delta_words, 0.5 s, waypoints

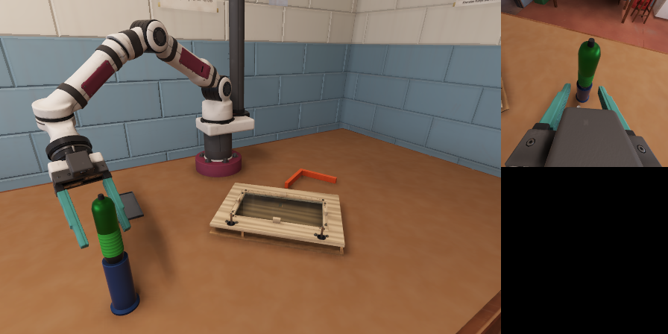R -237 287 377, 51 67 -54, -73 0 -68, 54. Camera 426, 1 40 91, 100 -2 0

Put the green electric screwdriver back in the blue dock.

R left 14 up 7 away 16 tipaway 0
